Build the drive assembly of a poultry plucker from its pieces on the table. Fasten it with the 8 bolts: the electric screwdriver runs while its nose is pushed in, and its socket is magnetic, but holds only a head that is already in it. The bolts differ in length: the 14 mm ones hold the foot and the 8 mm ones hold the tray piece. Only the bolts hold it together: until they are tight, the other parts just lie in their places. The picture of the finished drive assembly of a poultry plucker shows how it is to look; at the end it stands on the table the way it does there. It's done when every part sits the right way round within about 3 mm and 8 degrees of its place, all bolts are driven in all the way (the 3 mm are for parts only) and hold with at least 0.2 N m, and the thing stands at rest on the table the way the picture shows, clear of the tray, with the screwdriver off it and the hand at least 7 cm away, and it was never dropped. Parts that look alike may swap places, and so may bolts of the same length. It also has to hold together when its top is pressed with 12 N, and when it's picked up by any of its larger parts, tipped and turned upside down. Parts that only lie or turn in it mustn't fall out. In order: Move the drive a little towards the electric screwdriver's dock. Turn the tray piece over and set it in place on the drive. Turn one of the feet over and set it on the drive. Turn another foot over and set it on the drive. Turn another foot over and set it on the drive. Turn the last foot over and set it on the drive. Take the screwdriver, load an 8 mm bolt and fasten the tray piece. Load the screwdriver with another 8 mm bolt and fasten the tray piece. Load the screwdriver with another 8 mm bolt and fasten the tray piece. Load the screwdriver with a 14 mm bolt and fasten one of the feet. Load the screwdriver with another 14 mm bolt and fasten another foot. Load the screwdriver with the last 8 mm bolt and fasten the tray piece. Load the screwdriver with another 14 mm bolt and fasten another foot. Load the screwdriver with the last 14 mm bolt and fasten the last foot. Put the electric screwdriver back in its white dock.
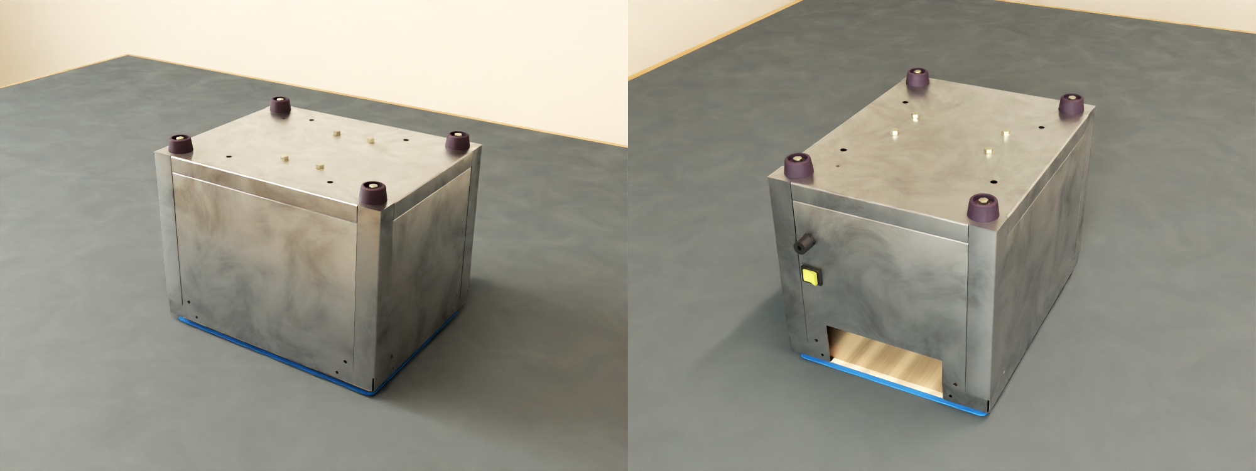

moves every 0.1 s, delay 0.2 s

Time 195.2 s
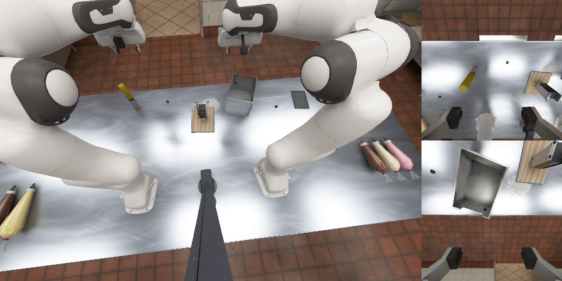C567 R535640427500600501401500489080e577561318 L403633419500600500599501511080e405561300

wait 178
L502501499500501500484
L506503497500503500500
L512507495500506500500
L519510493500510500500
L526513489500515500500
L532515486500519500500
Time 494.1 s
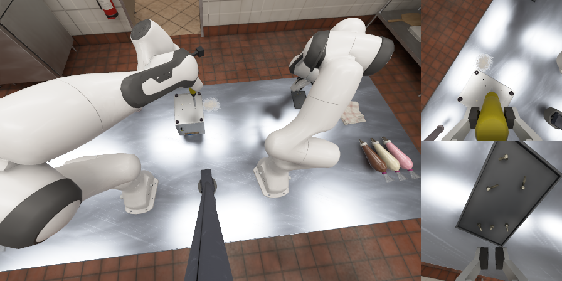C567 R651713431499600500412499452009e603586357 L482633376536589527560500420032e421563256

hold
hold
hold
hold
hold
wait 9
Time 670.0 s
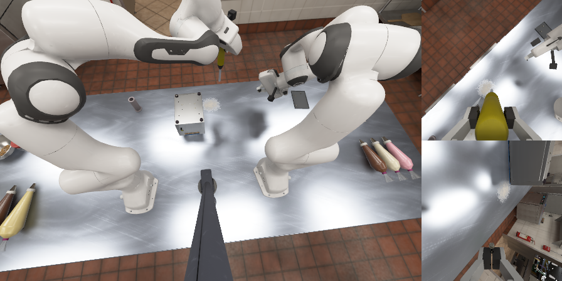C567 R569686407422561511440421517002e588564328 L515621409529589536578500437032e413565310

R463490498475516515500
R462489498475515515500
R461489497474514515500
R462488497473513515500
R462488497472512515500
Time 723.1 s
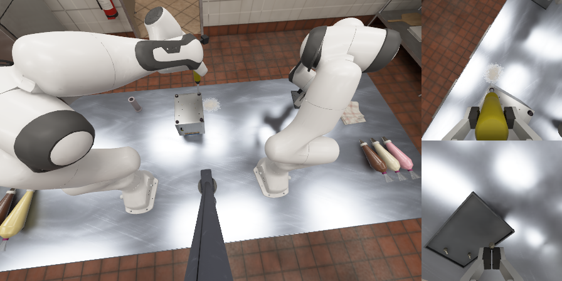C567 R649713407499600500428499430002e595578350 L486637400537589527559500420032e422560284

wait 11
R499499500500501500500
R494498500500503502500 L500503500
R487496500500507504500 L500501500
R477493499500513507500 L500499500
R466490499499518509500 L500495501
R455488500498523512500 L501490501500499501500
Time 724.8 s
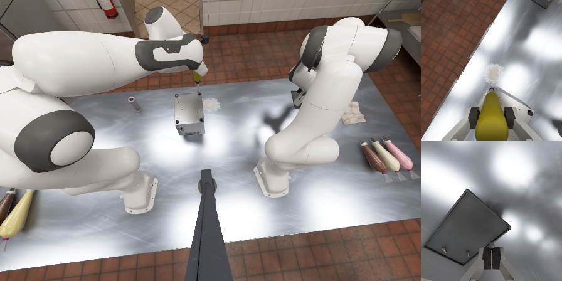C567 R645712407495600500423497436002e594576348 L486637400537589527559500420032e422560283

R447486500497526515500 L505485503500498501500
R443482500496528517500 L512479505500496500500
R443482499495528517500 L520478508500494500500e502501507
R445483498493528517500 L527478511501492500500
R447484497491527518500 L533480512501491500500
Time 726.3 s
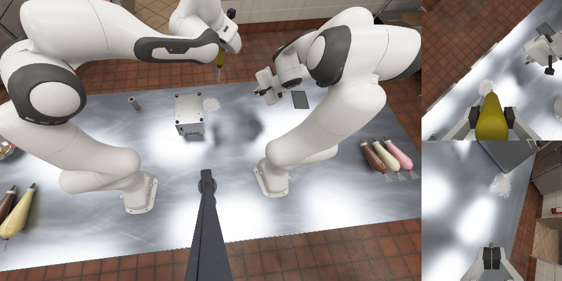C567 R561687404425565511463445575002e584562324 L514620409528589536578501438032e414565310

R446481500477515520500
R447481500477513520500
R449483499478512519500
R453486499480510516500
R459489501484507513500
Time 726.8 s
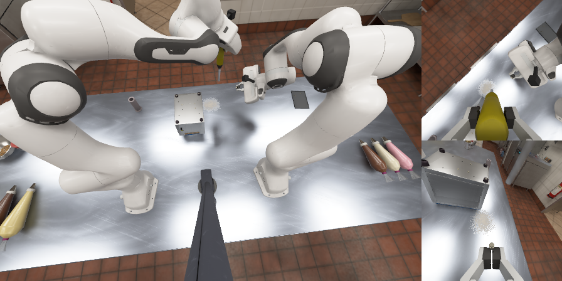C567 R535678404411543513500472596002e581562324 L514620409528589536578501438032e414565310

R467492502490504509500
R476495502495502506500
R484498502497501503500
R492499502 L500499500
R496499502
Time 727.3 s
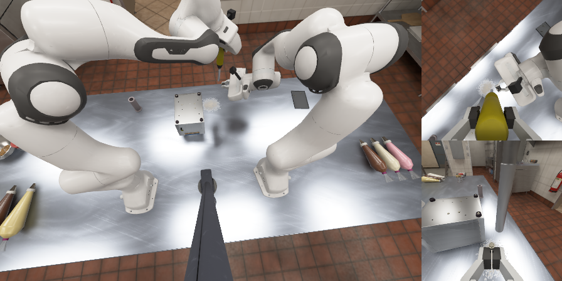C567 R515672405405527514514499599002e576564327 L514620409528589536578501438032e414565310

hold
hold
hold
hold
hold
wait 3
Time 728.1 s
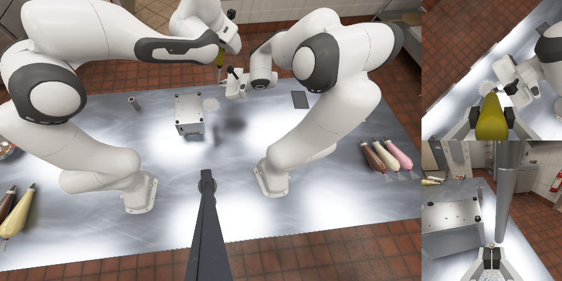C567 R513672405405527514515500599002e576564327 L514620409528589536578501438032e414565310

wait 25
R500500501
R499501503
R498501505
R497500506
R497499505
R498497503
R500496500
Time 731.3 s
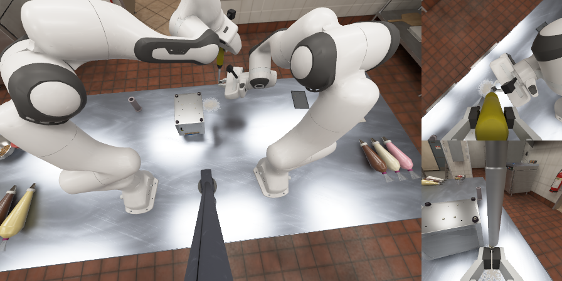C567 R512672408405527514515500599002e575565329 L514620409528589536578501438032e414565310

R500495499
R500495500
R500493501
R500493501
R501494501
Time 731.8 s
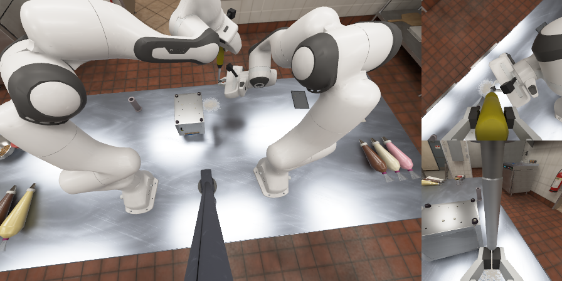C567 R512670408405527514515500599002e576564327 L514620409528589536578501438032e414564309

R500495500
hold
R500497500
R501499500
R501500501
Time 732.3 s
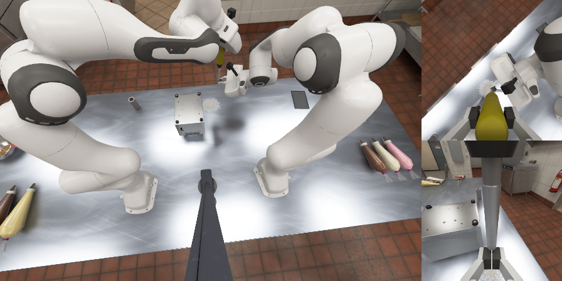C567 R512669408405527514515500599001e576564326 L514619409528589536578501438032e414564309

R500501501
R500501500
hold
hold
hold
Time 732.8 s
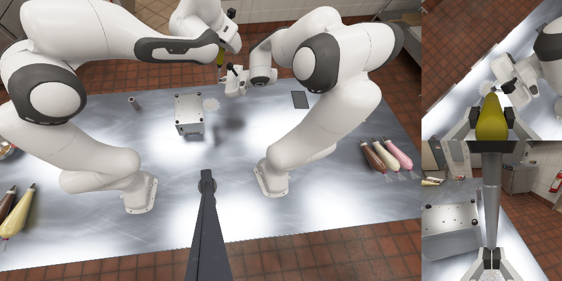C567 R512670408405527514515500599002e576564327 L514620409528589536578501438032e414564309

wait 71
R500500500
hold
R500501500500500500515
R500501500500500500510
R501502499
R502502499
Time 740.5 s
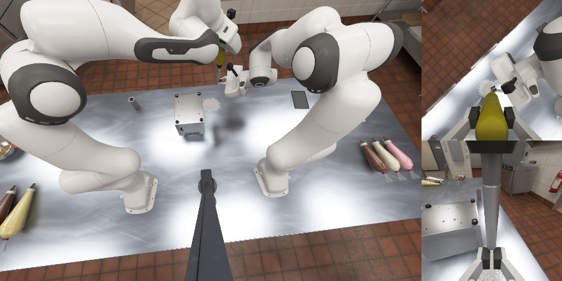C567 R512670408405527514515500599011e576564327 L514620409528589536578501438032e414564309

R503502500
R506501500 L500497500
R511501498501500499500 L500496500
R519502499503499498500 L498495498
R527504500507498495500 L495495494
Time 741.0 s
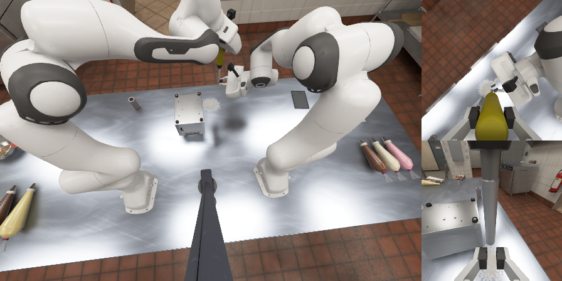C567 R514671408405527514515500599012e576564327 L514620409528589536578501438032e414565310

R536507502510496492500 L490494488500501500500
R541508503513494489500 L485495481500502500500
R544509505516492487500 L480500476500502501500
R543510507518491486500 L475504472500502502500e535497431
R543512509518490485500 L469503470500502501500
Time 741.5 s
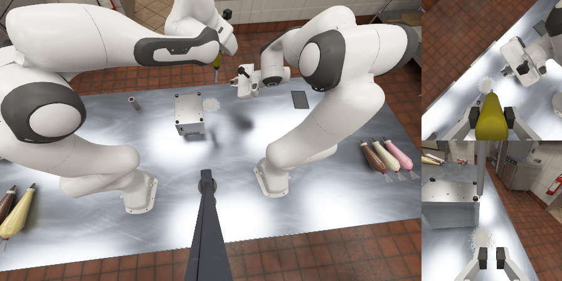C567 R534674408409539513504477597012e581563325 L508618402530589535576500435032e421560291

R547513509519488484500 L464502469500504500500
R552513508520487483500 L462504469500505501500
R554516509519486482500 L459508473499506501500
R553518510519484482500 L458510476499507501500
R553518511518483482500 L458512478499507501500e492506470
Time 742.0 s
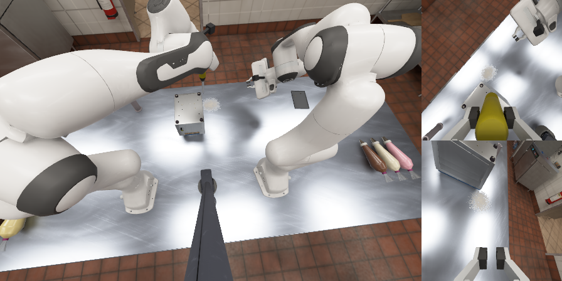C567 R560681413421560512472448580012e585564327 L489621386532589534571501429032e425562262

R554516511517482483500e502506513 L460512480499507501500
R555515509516481483500 L464513482499506500500
R553514507515480483500 L469514485499505500500
R552513508514479483500 L477514489499504501500
R552514508512479483500 L485513493
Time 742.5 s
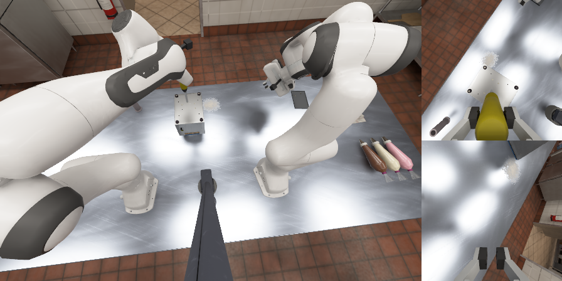C567 R586689417437577509435441549012e587566333 L470627377536588530562501422032e421564250

R554515507511478483500 L493510497
R555514507511477484500 L498506499
R555514508509476484500 L500503500499501500500
R554514508508476484500
R552513508507475484500
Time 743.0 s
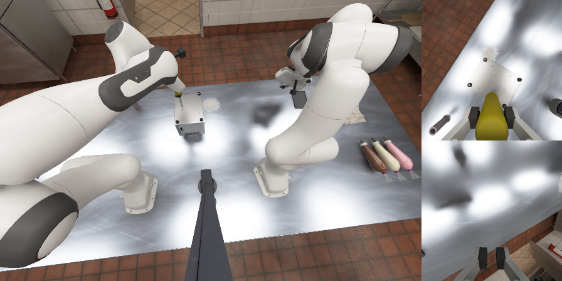C567 R614696421459591506409459503012e590571341 L465633374536589528560501420032e419565247

R552512508505475485500
R552513507504475485500
R552515506503475485500e506518520
R547517506502478487500
R539519507501481489500
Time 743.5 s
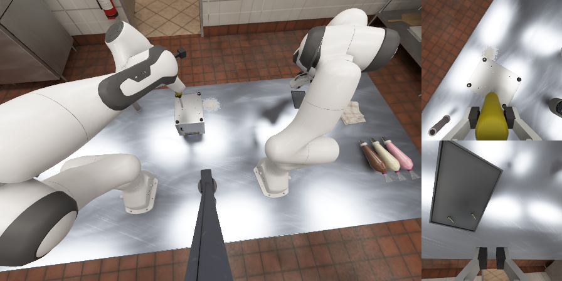C567 R646704425486599501413489451012e595580352 L465633374537589528559501420032e419565248

R529518505500487492500
R518515504500491494500
R508511503
R502508502501499499500
hold
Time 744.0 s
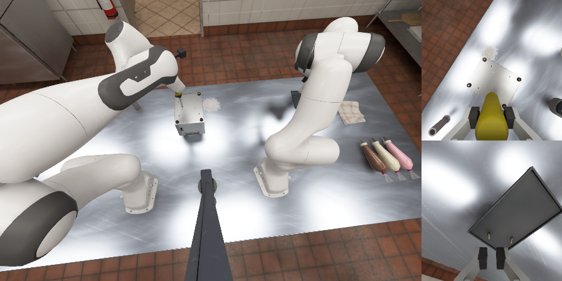C567 R659712427499600499426499432012e599588359 L465633374537589528559500420032e418565248

hold
hold
hold
hold
hold
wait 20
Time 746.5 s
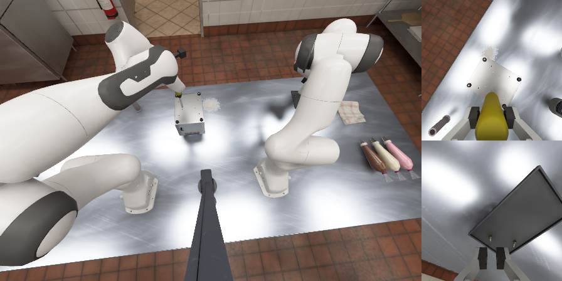C567 R659713428499600500426500432012e599589360 L465633375537589527559500420032e419565248

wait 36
R500501501 L499500500
R499504502 L499502500
R498507502 L498503500
R498510502 L498505499
R498512502 L498505499
R499513502500499500500 L498504499
R499511502 L499503500
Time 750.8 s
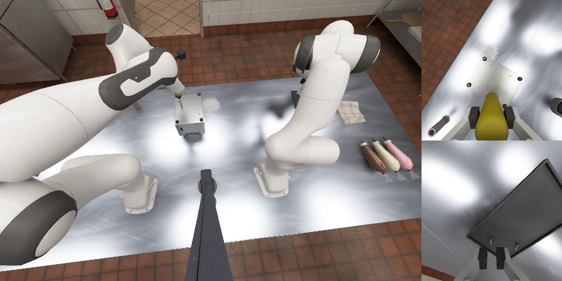C567 R659716428499600500426499432012e599590361 L464635374537589527559500420032e418565248

R500508500 L500502500
R500506500 L501502500
R501504500 L501502500
R501503500500500500488 L500502500
R501501501 L499502500
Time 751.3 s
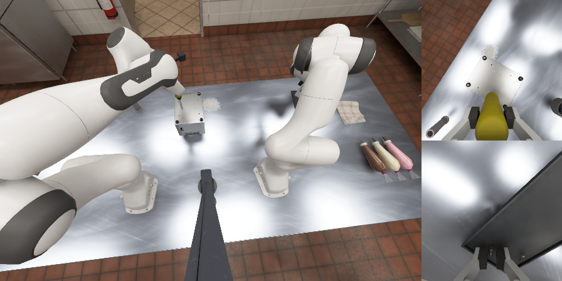C567 R658721429499600500427499432012e600594363 L464637374536589527559500420032e418564249

hold
hold
L500502500
L500501501
hold
hold
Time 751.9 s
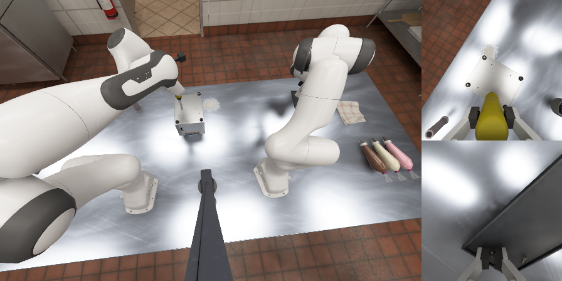C567 R659722429499600500427499432006e601594364 L464637374537589527559500420032e418564249

L499501500
L498501500
L498501499
L499501498
R500500498 L500501498
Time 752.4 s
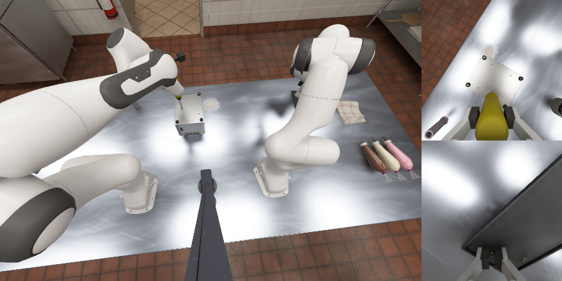C567 R659722429499600500427499432006e600594364 L463637374537589527559499420032e418564249

R499500497 L501501498
R498499495 L502501499
R498499494 L502501500
R499500495 L501501501
R499501497 L501500502
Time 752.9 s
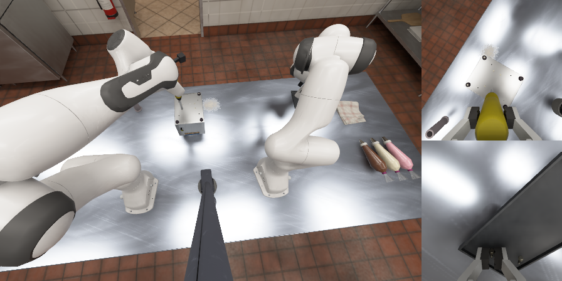C567 R658721428499600500427500432006e600593363 L464637374536589528559501420032e418565248

R499501498 L500500503
R499501499 L499500502
R499501500500500500515 L498500501
R499501500500500500505 L499501499
hold
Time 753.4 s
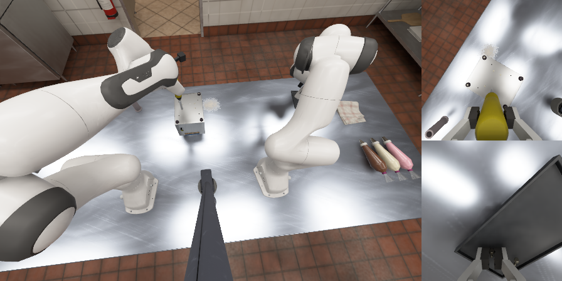C567 R658722426499600500427500432006e600593363 L464637375537589527559500420032e418564250

L500501499
hold
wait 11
R500499500
R501497500
R500494500 L500502500
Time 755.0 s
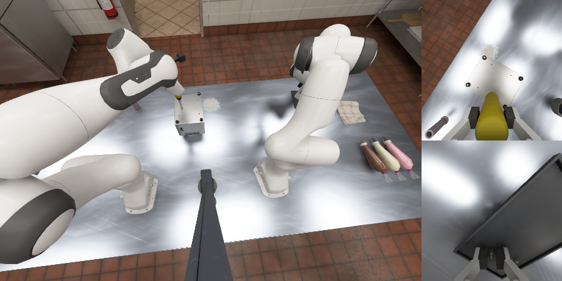C567 R657722426499600500427500432011e600593363 L464637374537589527559500420032e418564249

R499490501 L500504500
R497486503500500500503 L500505500
R497485504 L499505500
R497486505 L499505499
R496490504
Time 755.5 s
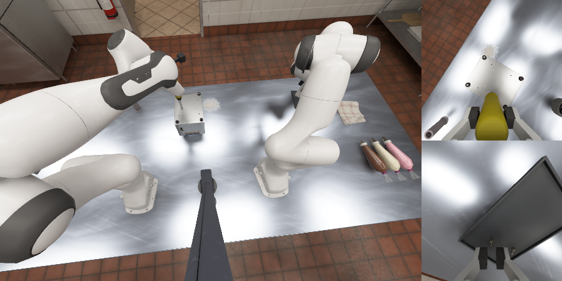C567 R657716427499600501427500432011e599589360 L464638374537589527559500420032e418564249

R496493504500500500496 L500504499
hold
L500505500
hold
hold
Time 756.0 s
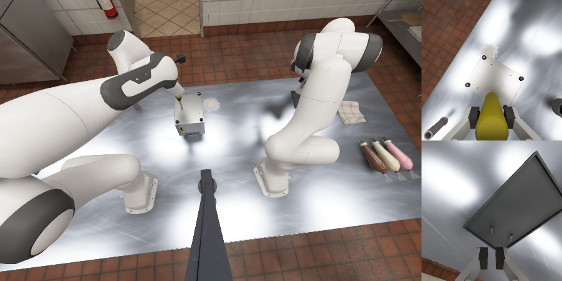C567 R655713429499600500427500432010e598588359 L464638374537589528559500420032e418564249

hold
L501505500
hold
L500504499e504501500
hold
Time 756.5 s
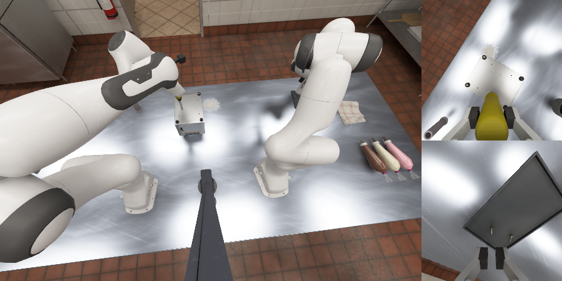C567 R655713429499600500427500432010e598588359 L464638374537589527560500420032e418564250

L500505499
L500505500
hold
hold
L499504500
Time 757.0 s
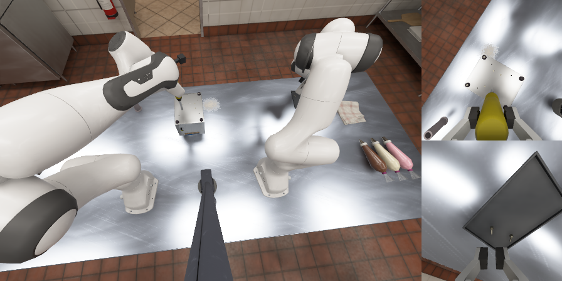C567 R655713429499600500427500432010e598588359 L464639374537589528560500420032e419564249

hold
hold
L500504500
hold
hold
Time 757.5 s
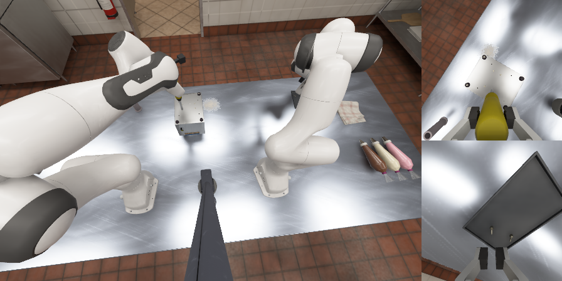C567 R655713429499600500427500432010e598588359 L464639374537589528560500420032e418564249

hold
hold
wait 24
R500502500
R499505500
R499509500499499500500
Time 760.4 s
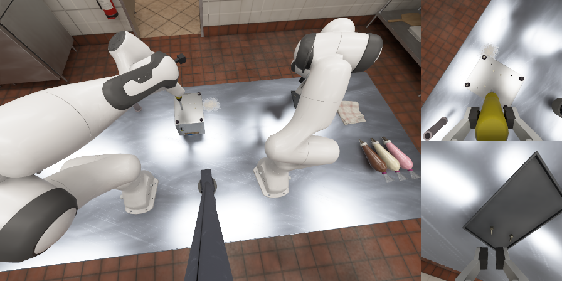C567 R655713429499600500427500432010e598588360 L464639374537589527560500420032e419564249

R500513501
R500516502500499500500e500511508
R500515501
R499511501
R500506500
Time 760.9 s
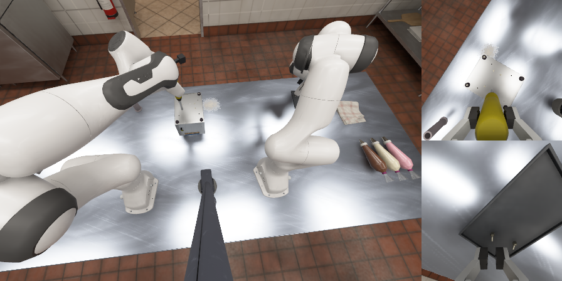C567 R655718429499600500428499431010e598591362 L464639374537589527560500420032e418564249

R499503500
R500502500
hold
hold
R500500500500500500497
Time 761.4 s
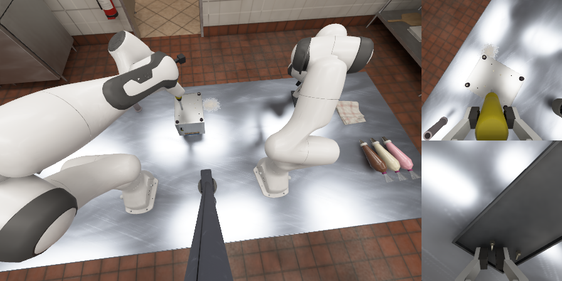C567 R655722429499600500428499431010e599594364 L464639374537589527560500420032e419564249

hold
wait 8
R500501500
hold
hold
hold
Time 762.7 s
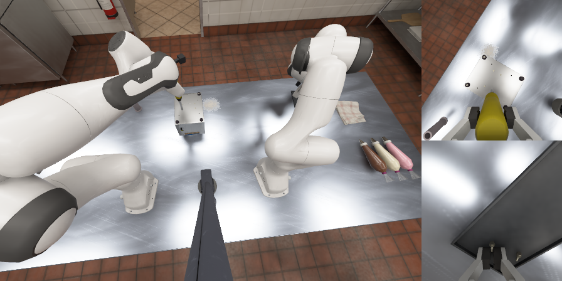C567 R655722429499600500428499431004e599594364 L464639374537589527560500420032e419564249

hold
R500501500
hold
hold
hold
hold
hold
hold
R500501500500500500495
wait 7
R500500500
R500499500
R500496500
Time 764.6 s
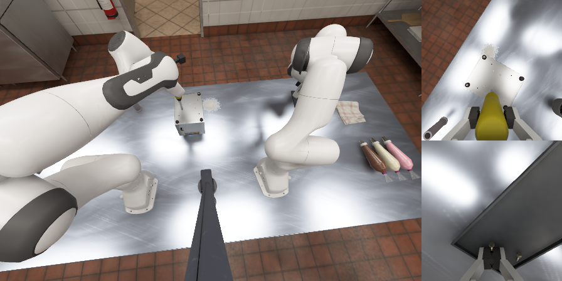C567 R655722429499600500428499431002e599594364 L464639374537589527560500420032e419564249

R501490500
R501486500
R500483501
R499484500
R500488500
R501493500
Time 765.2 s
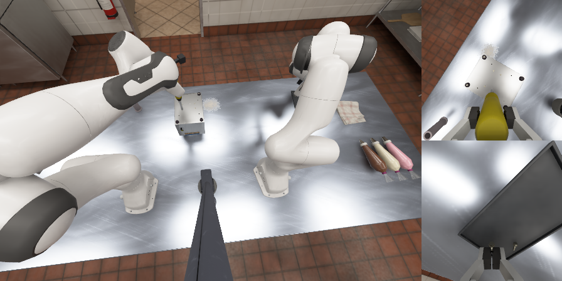C567 R655716430499600500428500431002e598590361 L464639374537589527560500420032e419564249

hold
hold
hold
hold
hold
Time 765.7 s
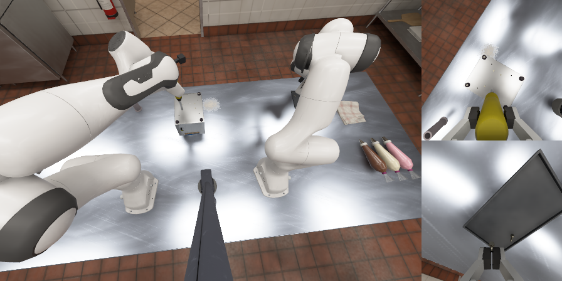C567 R655713430499600500428500431002e597589360 L464639374537589527560500420032e419564249

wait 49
R496499499500502501500
R492498499500504502500 L500503499
R483495498500509505500 L500501500
R474492496500513508500 L499498500
R463489493499518511500 L500494501
